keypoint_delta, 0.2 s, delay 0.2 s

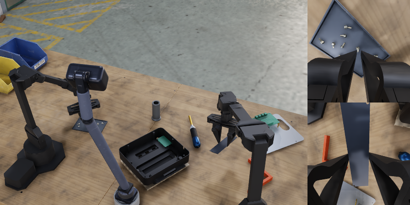R 272 1144 1148, 1 96 -27, -79 18 59, 38. L -350 1254 1409, 0 100 0, -92 -1 -39, 8. Camera 1282, -1 63 78, 100 2 0

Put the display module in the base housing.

R405502505508492491522500491 L500500500500500500500500500
